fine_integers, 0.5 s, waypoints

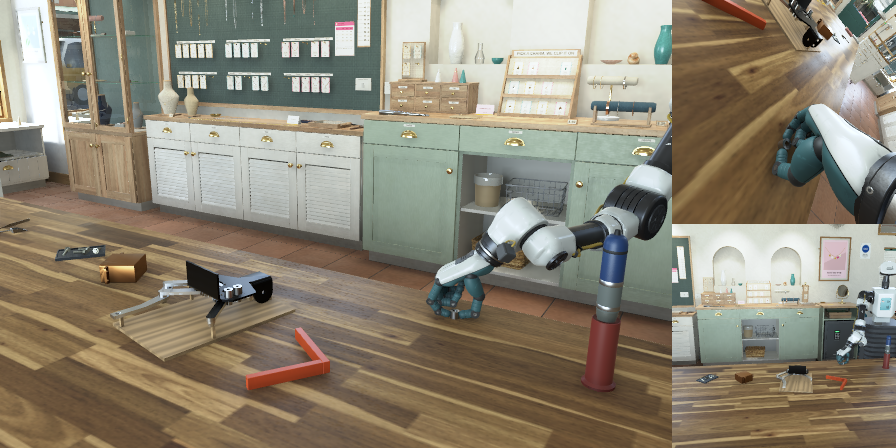R 592 -389 -3, -1 -1 -100, 52 -85 0, 6, tips 17 30 107, 18 60 108, 6 43 74, -10 41 66, -21 39 59. Base. Camera 1446 240 474, -64 -72 -27, -75 66 0
59215,-38886,-348,30214,8484,-113,642,1726,3046,10652,1830,6027,10828,574,4350,7415,-997,4070,6628,-2143,3924,5940,0,0,0

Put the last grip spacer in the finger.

59202,-38875,-380,30219,8486,-119,224,1719,3250,10555,1849,5580,10638,674,4350,7115,-997,4070,6328,-2043,3924,5640,-3,5,-4
